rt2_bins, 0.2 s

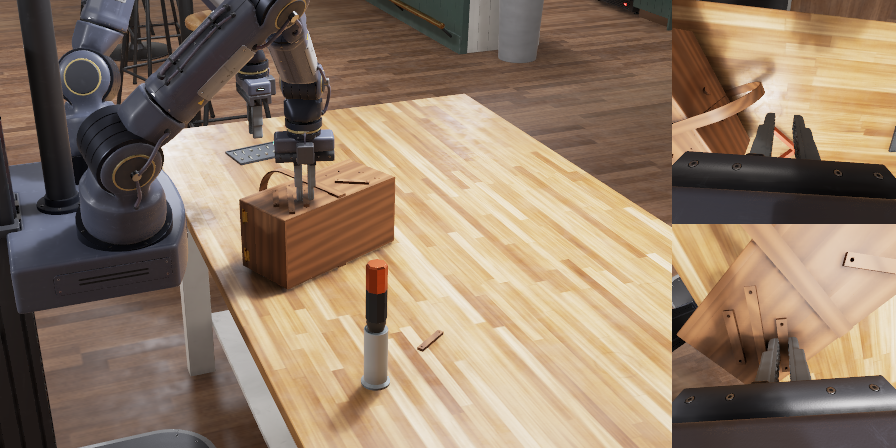R 418 -30 929, 0 0 -100, 97 -26 0, 10. L 394 230 971, 1 0 -100, 0 100 0, 20. Base. Camera -92 -1621 1673, 30 85 -44, 94 -34 -1

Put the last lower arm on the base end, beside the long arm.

0 128 129 127 128 128 128 254 128 128 128 128 128 128 208 128 128 128
